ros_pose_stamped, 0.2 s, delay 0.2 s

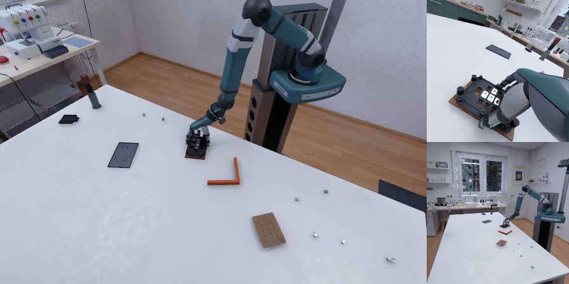R 82 -520 20, 30 -17 -94, -42 -91 3, 57, tips 17 -2 125, 15 95 126, 7 45 63. Base. Camera 804 -716 780, -66 25 -71, 34 94 2
pose: {position: {x: 0.0824, y: -0.5197, z: 0.0198}, orientation: {x: 0.962, y: -0.209, z: 0.168, w: 0.051}}
gripper: {position: 0.0572}
thumb: {thumb_x: 0.0167, thumb_y: -0.0021, thumb_z: 0.1249}
index: {index_x: 0.0147, index_y: 0.0953, index_z: 0.1257}
middle: {middle_x: 0.0066, middle_y: 0.0449, middle_z: 0.0629}
base: {forward: 0.0000, left: 0.0000, turn_left: 0.000}

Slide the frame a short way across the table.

pose: {position: {x: 0.0561, y: -0.4997, z: 0.0197}, orientation: {x: 0.982, y: -0.158, z: 0.103, w: 0.026}}
gripper: {position: 0.0420}
thumb: {thumb_x: 0.0143, thumb_y: 0.0169, thumb_z: 0.1259}
index: {index_x: 0.0157, index_y: 0.0759, index_z: 0.1268}
middle: {middle_x: 0.0066, middle_y: 0.0449, middle_z: 0.0628}
